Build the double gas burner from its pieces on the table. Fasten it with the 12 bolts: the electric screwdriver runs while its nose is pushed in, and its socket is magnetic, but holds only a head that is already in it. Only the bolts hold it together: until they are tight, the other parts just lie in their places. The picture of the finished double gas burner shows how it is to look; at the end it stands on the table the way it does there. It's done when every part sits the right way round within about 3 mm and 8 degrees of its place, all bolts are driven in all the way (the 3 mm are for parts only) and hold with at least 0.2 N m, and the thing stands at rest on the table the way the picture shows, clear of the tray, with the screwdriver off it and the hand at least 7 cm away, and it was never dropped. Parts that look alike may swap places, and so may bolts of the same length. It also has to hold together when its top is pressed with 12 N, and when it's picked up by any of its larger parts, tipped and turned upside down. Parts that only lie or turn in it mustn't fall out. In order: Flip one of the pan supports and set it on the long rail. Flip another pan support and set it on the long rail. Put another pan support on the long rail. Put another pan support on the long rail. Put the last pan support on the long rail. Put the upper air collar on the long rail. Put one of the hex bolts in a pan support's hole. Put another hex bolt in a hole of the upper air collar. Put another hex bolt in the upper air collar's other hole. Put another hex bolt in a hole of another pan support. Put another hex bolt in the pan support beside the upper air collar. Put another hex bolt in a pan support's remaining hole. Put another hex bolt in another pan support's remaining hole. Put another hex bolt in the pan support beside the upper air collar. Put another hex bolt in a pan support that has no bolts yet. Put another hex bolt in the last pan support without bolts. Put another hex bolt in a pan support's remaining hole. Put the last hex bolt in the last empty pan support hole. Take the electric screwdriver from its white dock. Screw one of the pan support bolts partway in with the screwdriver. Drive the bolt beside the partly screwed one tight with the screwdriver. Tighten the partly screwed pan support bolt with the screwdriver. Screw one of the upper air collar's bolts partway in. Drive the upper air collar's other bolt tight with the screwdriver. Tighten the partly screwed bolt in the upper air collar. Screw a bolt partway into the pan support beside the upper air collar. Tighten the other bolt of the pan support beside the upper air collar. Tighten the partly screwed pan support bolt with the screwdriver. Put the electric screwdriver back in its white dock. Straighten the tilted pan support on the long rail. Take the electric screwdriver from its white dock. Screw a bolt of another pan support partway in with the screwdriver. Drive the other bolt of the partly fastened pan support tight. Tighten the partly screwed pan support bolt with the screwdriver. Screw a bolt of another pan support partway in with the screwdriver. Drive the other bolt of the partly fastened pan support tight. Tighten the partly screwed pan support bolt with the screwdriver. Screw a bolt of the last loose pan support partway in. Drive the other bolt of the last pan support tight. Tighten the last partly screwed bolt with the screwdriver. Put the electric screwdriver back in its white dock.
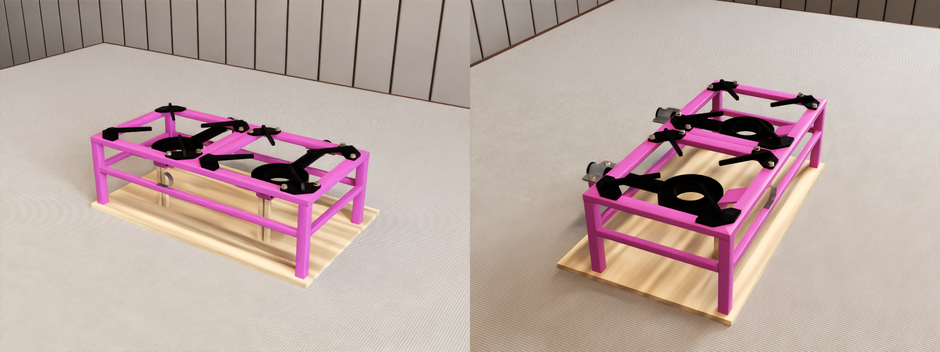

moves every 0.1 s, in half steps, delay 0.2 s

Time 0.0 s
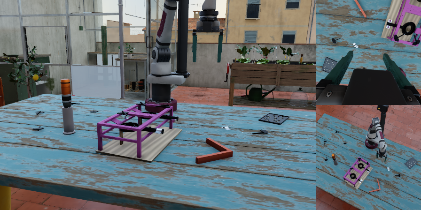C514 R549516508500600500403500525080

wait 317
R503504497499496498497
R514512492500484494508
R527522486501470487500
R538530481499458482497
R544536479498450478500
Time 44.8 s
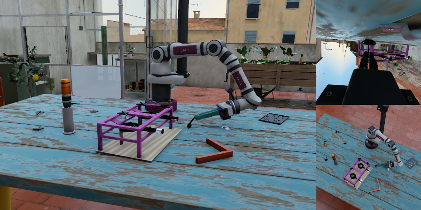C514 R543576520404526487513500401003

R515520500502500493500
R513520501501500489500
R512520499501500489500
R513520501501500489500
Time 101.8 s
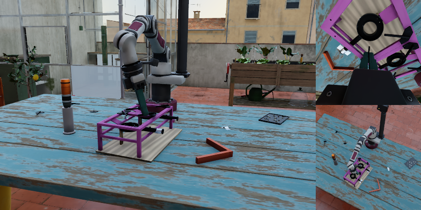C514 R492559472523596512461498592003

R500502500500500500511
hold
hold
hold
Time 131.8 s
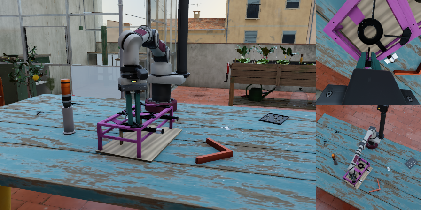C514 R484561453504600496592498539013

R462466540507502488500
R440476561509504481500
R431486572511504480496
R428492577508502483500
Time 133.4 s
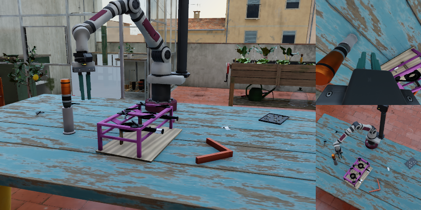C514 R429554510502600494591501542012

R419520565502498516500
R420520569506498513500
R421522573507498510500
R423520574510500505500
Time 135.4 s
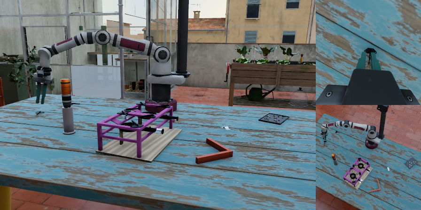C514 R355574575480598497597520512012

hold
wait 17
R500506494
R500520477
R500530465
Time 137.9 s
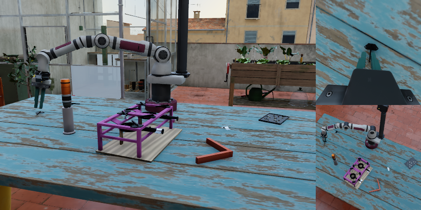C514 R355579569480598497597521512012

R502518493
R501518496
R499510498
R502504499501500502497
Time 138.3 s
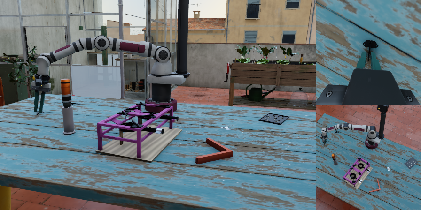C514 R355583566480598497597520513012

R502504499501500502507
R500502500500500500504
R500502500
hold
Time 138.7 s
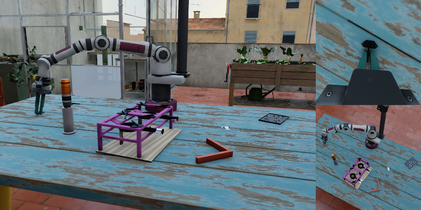C514 R355585566479598498597521513009

hold
R499502498500500500494
hold
hold
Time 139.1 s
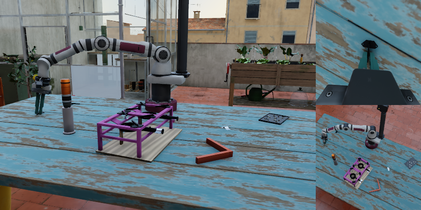C514 R355585566479598498597521513006

hold
hold
hold
hold
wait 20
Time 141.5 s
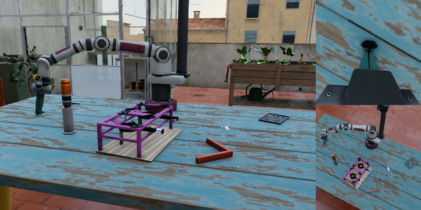C514 R355585566479598498597521513003

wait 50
R500502500
R503484497500498500500
R510458491499492498500
R525444470501478496500
R542444444502460491500
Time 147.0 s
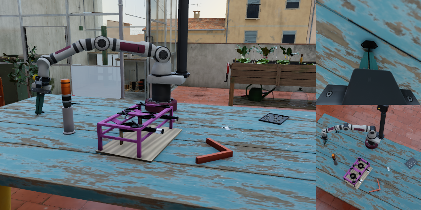C514 R356584565479598497597521514002

R553446431502448491500
R561448424502444491500
R565454421500442492500
R562460418498442494500
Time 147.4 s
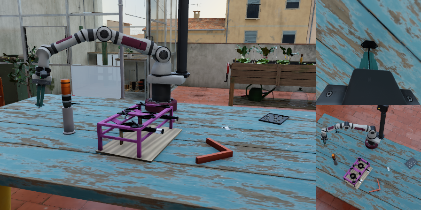C514 R362573557483598494592518534002

R557462415497442497500
R554464412498440501500
R546468408497442505500
R537474404496446507500
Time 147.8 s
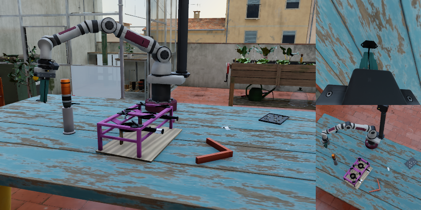C514 R377562537491599488566515574003

R533476399495448510500
R532478395495450512500
R535476398496452514500
R542474407496450516500
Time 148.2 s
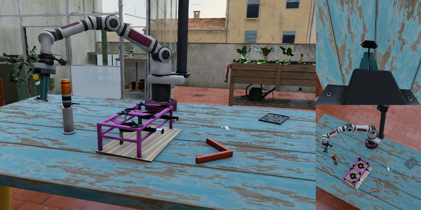C514 R385556516491598483529519594003

R555476418498448513500
R568480426501446512500
R582480439505446509500
R594482450508444506500
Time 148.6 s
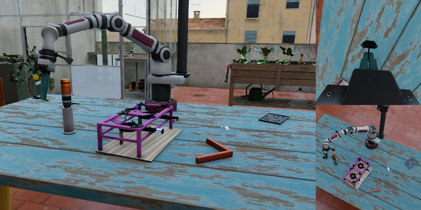C514 R395551496488597477490522597003

R598486464509444504500
R602492477511444503500
R607498494515444500500
R613504509516444499500
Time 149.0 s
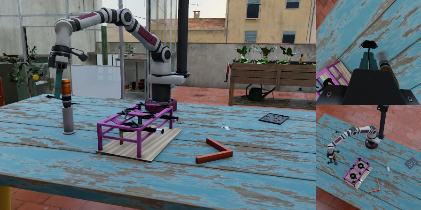C514 R415547484491597478450515585003

R613508516516446498500
R611508516516448498500
R609512517516448498500
R606514515515448496500
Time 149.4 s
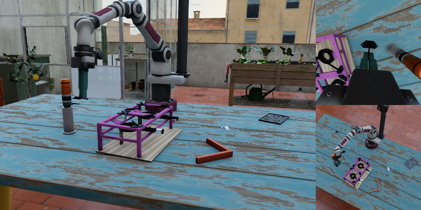C514 R439548484498599486419506558003

R607514517516448498500
R607514517514446498500
R606514513514446498500
R607512509513448501500
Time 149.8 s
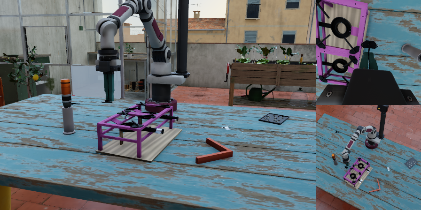C514 R462550488501600497403502522003

R605512510511448501500
R597514512509450502500
R578516511507460502500
R552518508504472501500
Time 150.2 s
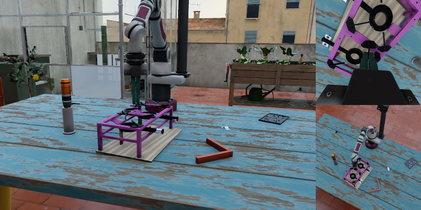C514 R485553490499600506402500482003

R526512505502486499500
R511504501
hold
hold
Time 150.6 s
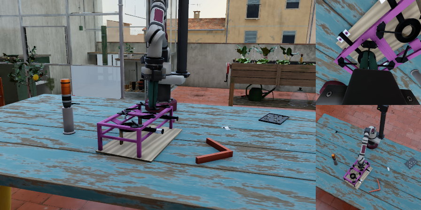C514 R498556491495599509408499460003

hold
hold
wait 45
R501504496501500504500
R501510489502500508500
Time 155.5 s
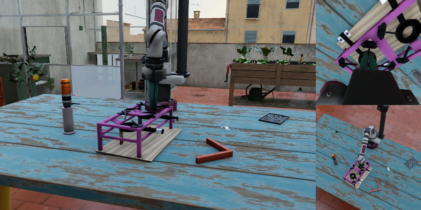C514 R498556491496600509408500461003

R502514491502500506500
R501514496
R500510500
R500506500500500500514
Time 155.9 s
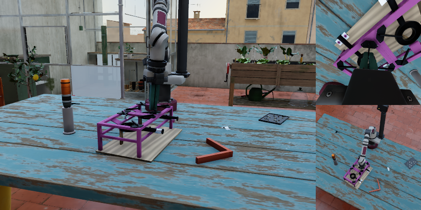C514 R498559490492599510408497461003

R500502500500500500511
hold
hold
hold
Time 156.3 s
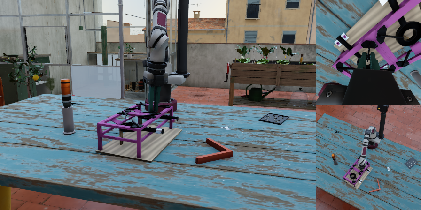C514 R498560490492599510408497461014

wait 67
R496488501
R493466506500502500500
R477458523502510499503
R454466549503522497500
R438480568505532495496
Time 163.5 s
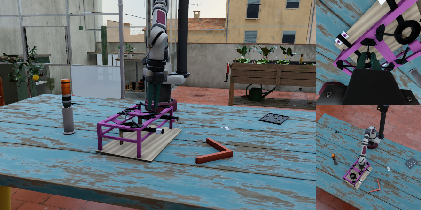C514 R498558490492599510408497461014

R437494576505534495500
R438502582505536496500
R437504585506536498500
R435504585504536499500
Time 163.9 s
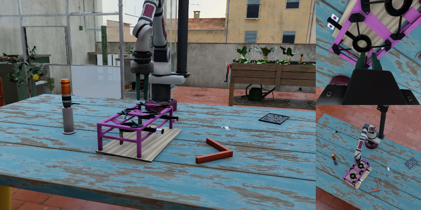C514 R486552504498599513402501481014

R433504586504536501500
R431502584504534501500
R429500581503534503500
R429502579504534505500
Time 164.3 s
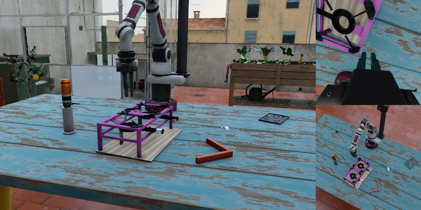C514 R472552522504599514400503508012

R426504577504534505500
R427506579504536505500
R429510579504536505500
R429514581505536505500
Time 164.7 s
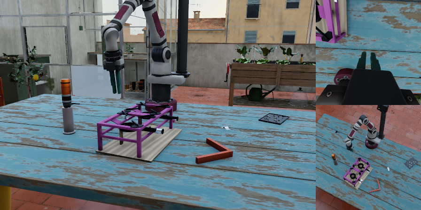C514 R458553537506599513405502531012

R429516581505536505500
R429518579505536505500
R428518577505538503500
R428518575505538503500
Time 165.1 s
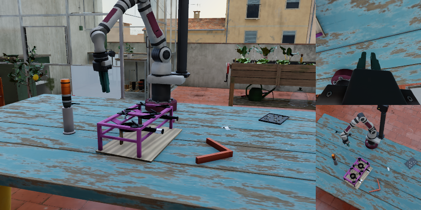C514 R441555557508599512419500558012

R430518574507536504500
R430520576507536504500
R428524575505536505500
R424526576504538505500
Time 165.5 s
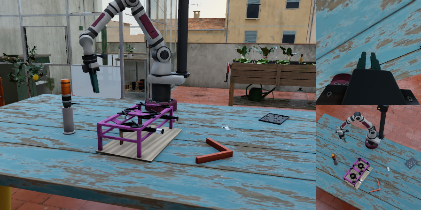C514 R426559573511599512438497578012

R425524578502538508500
R421524575500538508500
R417524567499536511500
R417522565499536513500
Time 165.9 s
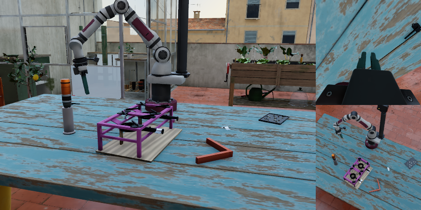C514 R410564590512599510463495593012

R418520569498538513500
R422522570496538514500
R429526570496536514500
R441526563496530514500
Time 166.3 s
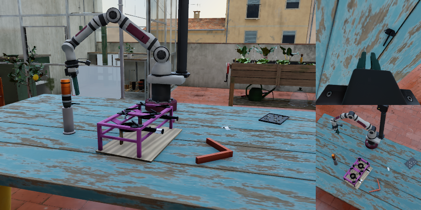C514 R392569604508600505490496599012

R458524549497522511500
R475518530498512507500
R489510513
R497502503501502504500
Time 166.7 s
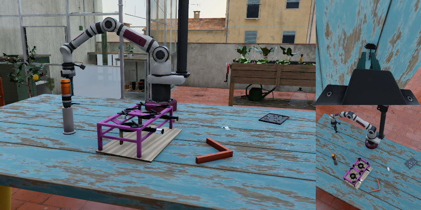C514 R380574617502600500513500599012

hold
hold
hold
hold
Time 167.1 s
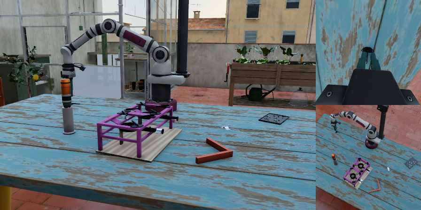C514 R379575619499600500515500599012

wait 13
R504504499
R517520495
R531532493
R531528493
R522518496
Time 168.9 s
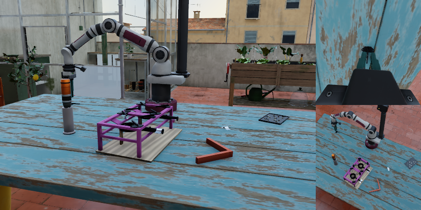C514 R380577619499600500516500599012

R514518498
R510520499
R508520498
R503516497
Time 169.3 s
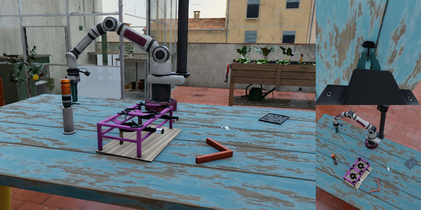C514 R385582618499600500515500599012

R500510500
R501504502500498500503
R501502502
R500504500
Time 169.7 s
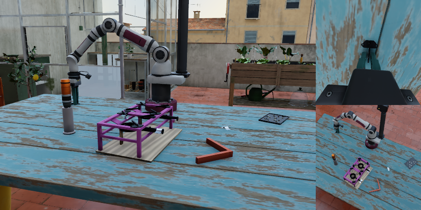C514 R386586617499600500515500599012

R500504500500500500486
hold
hold
hold
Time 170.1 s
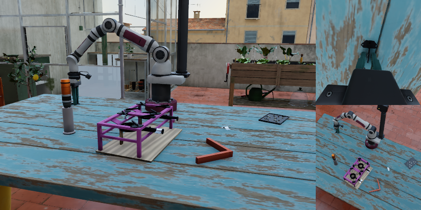C514 R387586617499600500515500599015

hold
hold
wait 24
R503494497499500498500
R506472492
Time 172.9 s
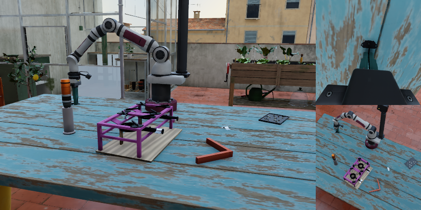C514 R386586618499600500515500599002

R516454477499498496500
R538454450499494490500
R554464428499490484500
R562474418499488482500
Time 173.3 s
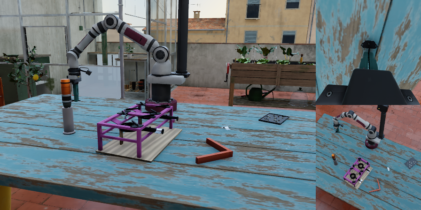C514 R389579614501600500513500599002

R563480415499488484500
R564486411502486485500
R561488408502484485500
R554486405503484489500
